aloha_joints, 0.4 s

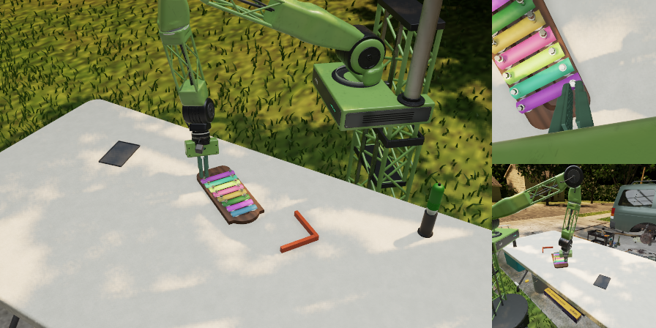R joints -6 60 131 -58 -24 -34, 631 144 24, -1 35 -94, 100 9 3, 7. Torso joints 791. Base. Camera 732 1566 1123, -14 -80 -59, -99 17 1
[-0.103, 1.056, 2.292, -1.015, -0.426, -0.589, 0.07, 0.791, 0.000, 0.000, 0.000]

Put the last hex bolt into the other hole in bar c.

[-0.103, 1.056, 2.291, -1.014, -0.426, -0.590, 0.21, 0.791, 0.000, 0.000, 0.000]
